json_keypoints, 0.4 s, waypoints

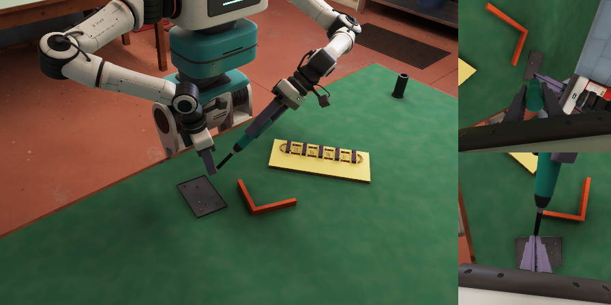R 358 -258 77, 7 23 -97, 94 -34 -1, 2. L 400 -142 179, -24 -67 -70, 26 -74 62, 35. Base. Camera 1063 -785 854, -59 50 -63, 63 77 1
{"right": {"points": [349.5, -286.0, 193.0, 348.2, -254.6, 76.7, 368.7, -262.1, 76.5]}, "left": {"points": [428.7, -61.9, 263.7, 407.2, -162.4, 196.0, 392.9, -121.8, 162.4]}, "base": [0.0, 0.0, 0.000]}

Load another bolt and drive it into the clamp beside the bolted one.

{"right": {"points": [349.7, -284.5, 195.2, 348.2, -253.0, 78.9, 370.2, -260.7, 78.8]}, "left": {"points": [426.0, -69.3, 260.0, 403.1, -165.6, 188.7, 391.7, -132.6, 161.5]}, "base": [0.5, -0.1, 0.000]}
